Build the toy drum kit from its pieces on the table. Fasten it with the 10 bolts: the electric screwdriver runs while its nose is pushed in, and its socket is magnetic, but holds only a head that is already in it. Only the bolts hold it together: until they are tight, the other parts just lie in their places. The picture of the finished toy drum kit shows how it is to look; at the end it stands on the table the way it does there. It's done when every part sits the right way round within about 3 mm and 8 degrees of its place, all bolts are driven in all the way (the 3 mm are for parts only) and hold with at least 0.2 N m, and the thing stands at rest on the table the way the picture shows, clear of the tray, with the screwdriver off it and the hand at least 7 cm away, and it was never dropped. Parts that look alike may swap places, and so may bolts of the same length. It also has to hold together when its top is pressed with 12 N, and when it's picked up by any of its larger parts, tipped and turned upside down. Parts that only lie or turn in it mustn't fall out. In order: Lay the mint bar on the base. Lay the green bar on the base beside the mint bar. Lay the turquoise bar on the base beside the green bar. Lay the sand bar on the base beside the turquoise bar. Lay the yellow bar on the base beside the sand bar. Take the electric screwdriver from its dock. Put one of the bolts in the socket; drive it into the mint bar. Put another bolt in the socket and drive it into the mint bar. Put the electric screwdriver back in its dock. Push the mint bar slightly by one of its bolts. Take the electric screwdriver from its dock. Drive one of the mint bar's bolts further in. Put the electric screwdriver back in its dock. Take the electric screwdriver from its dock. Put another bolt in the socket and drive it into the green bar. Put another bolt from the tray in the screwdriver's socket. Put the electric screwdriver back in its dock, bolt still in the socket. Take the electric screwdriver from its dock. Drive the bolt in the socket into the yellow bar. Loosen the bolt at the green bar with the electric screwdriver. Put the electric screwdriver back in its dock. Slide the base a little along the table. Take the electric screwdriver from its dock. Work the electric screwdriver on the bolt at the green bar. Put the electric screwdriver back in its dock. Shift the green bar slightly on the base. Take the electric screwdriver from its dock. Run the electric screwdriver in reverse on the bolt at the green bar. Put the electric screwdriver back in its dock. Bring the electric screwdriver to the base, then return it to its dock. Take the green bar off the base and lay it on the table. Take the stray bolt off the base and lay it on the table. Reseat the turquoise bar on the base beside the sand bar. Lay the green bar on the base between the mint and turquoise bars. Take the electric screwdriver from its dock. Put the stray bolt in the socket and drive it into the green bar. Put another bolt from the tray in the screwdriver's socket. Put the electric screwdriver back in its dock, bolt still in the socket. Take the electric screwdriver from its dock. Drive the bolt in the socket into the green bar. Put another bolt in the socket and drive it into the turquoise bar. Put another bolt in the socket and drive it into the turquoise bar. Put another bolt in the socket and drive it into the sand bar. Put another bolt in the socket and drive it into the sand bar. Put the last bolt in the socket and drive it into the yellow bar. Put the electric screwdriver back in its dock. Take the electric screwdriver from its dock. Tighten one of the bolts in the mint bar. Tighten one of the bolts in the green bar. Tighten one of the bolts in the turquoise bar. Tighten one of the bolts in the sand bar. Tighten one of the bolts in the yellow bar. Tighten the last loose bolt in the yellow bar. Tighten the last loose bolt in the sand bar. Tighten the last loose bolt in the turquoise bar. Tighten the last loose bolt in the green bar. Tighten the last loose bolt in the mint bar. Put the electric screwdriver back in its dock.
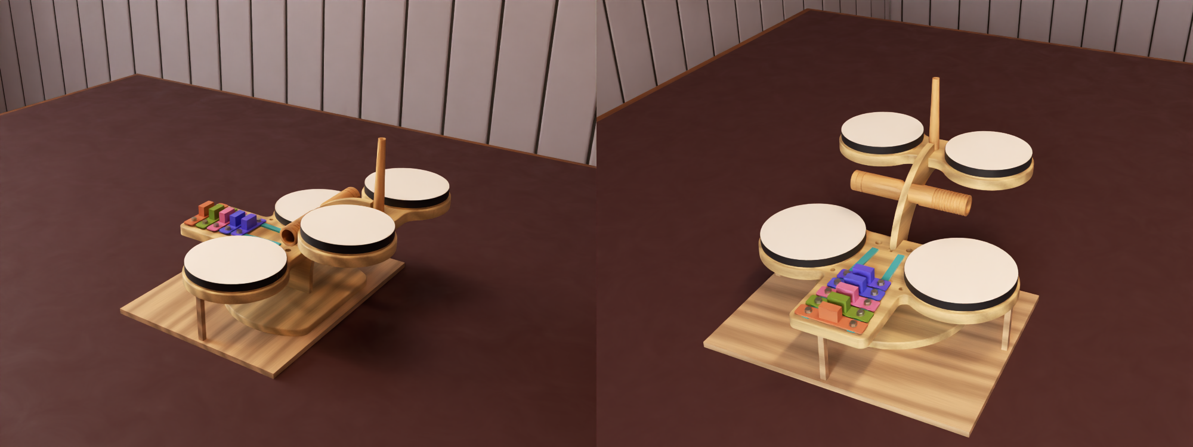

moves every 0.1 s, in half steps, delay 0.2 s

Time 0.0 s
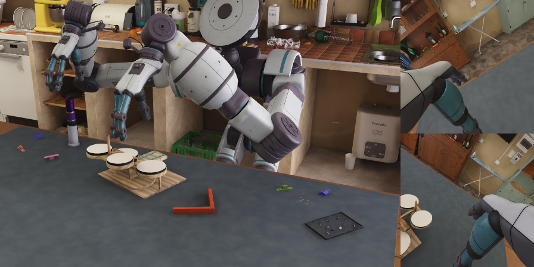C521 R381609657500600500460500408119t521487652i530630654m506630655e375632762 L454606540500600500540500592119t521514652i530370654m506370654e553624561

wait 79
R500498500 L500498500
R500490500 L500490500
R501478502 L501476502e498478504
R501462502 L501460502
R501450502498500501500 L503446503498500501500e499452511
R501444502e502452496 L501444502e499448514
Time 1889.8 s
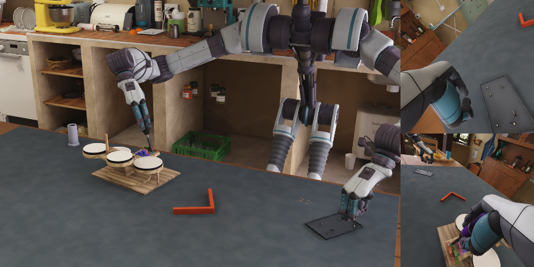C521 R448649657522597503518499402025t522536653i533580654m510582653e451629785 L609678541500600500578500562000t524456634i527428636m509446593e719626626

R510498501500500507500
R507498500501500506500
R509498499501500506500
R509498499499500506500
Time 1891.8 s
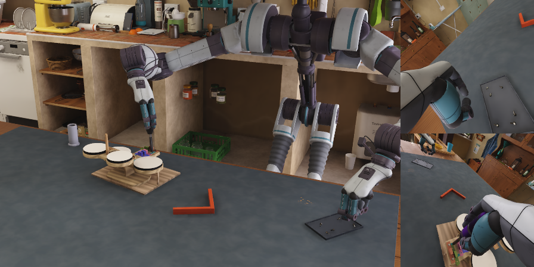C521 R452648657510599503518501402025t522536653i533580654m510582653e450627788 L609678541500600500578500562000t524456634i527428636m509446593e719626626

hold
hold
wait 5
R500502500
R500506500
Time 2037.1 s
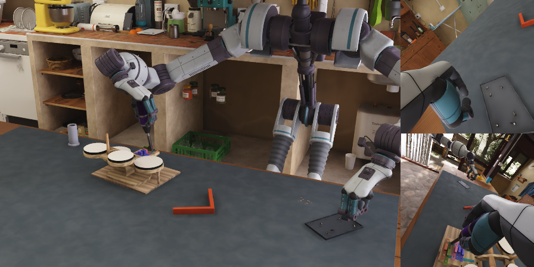C521 R448647659514599498571488430025t523537653i533580654m509583653e453638773 L609678541500600500578500562000t524456634i527428636m509446593e719626626

R503498501503514501500
R500500500502514499500
R498500501502512499500
hold
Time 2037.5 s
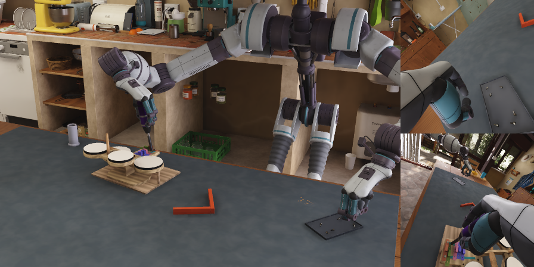C521 R448647659514599499563490423025t523537653i533580654m509583653e453637776 L609678541500600500578500562000t524456634i527428636m509446593e719626626

hold
hold
hold
hold
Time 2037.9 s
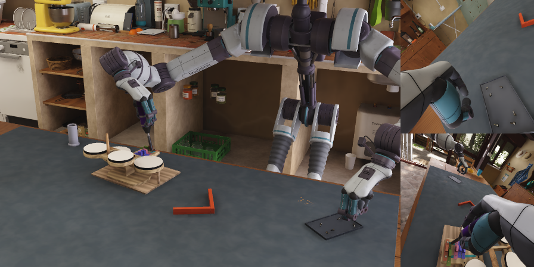C521 R448647659515599499560490421025t523537653i533580654m509583653e453637776 L609678541500600500578500563000t524456634i527428636m509446593e719626626

hold
hold
hold
hold
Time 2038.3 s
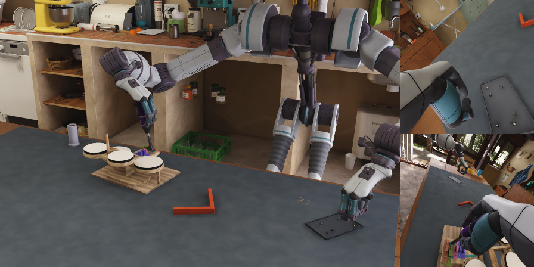C521 R448647659515599499560490421025t523537653i533580654m509583653e453637776 L609678541500600500578500562000t524456634i527428636m509446593e719626626

hold
hold
hold
Rt500526491
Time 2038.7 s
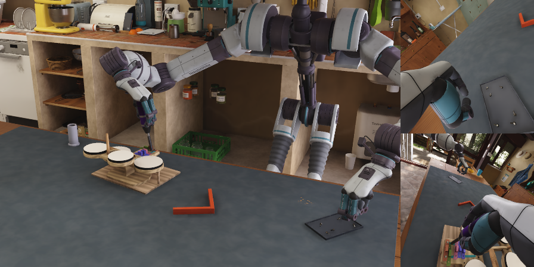C521 R448647659515599499560490421025t523537653i533580654m509583653e453637776 L609678541500600500578500562000t524456634i527428636m509446593e719626626

hold
hold
hold
hold
hold
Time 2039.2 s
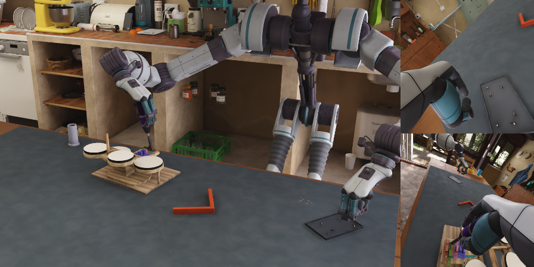C521 R448647659515599499560490421025t523537653i533580654m509583653e453637776 L609678541500600500578500562000t524456634i527428636m509446593e719626626

hold
hold
hold
hold
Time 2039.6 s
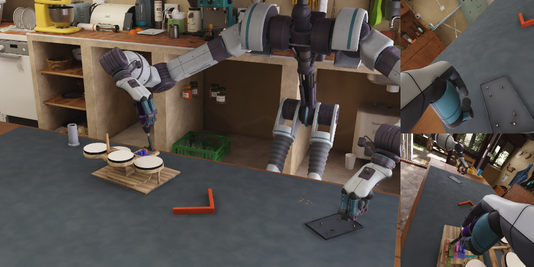C521 R448647659515599499560490421025t523537653i533580654m509583653e453637776 L609678541500600500578500562000t524456634i527428636m509446593e719626626

hold
hold
hold
hold
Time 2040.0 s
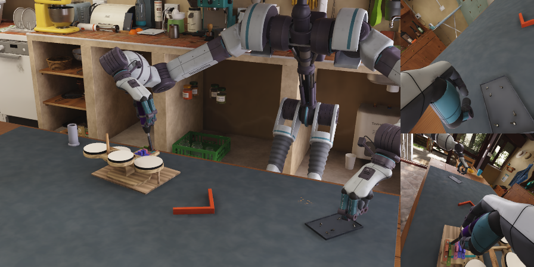C521 R448647659515599499560490421025t523537653i533580654m509583653e453637776 L609678541500600500578500562000t524456634i527428636m509446593e719626626

hold
hold
hold
hold
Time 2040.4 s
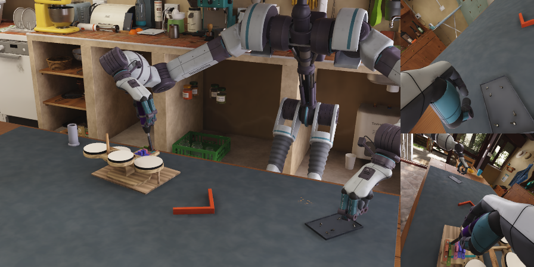C521 R448647659515599499560490421025t523537653i533580654m509583653e453637776 L609678541500600500578500562000t524456634i527428636m509446593e719626626

hold
Ri498491497
hold
hold
hold
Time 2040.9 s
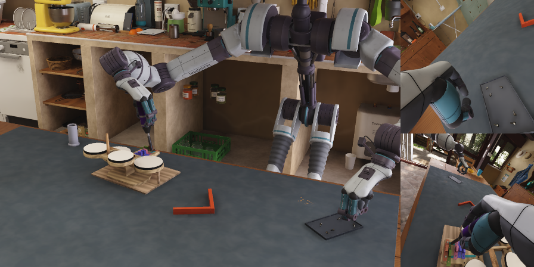C521 R448647659515599499560490421024t522537653i533580654m509583653e453637776 L609678541500600500578500562000t524456634i527428636m509446593e719626626

hold
hold
hold
hold
hold
